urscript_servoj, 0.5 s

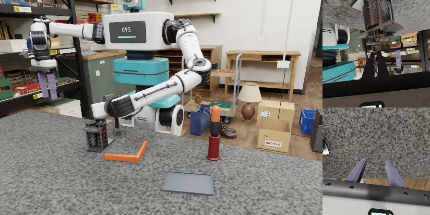R joints 110 64 -115 119 -86 80 59, 391 -290 178, 0 0 -100, -11 -99 0, 60. L joints 59 33 -77 71 142 -79 80, 403 18 159, -47 -83 -28, 87 -49 0, 8. Torso joints 380. Base. Camera 1063 647 451, -84 -44 -32, -45 89 -3
servoj([1.9233, 1.1193, -2.0139, 2.0757, -1.4988, 1.3934, 1.0285]) # right
rq_move(136) # right
servoj([1.0231, 0.5791, -1.3443, 1.2356, 2.4801, -1.3793, 1.3891]) # left
rq_move(239) # left
set_torso([0.380])
set_base([0.000, 0.000, 0.0000])

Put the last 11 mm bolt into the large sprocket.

servoj([0.9814, 0.5480, -1.3354, 1.1687, 2.4927, -1.4056, 1.3312]) # left
rq_move(254) # left
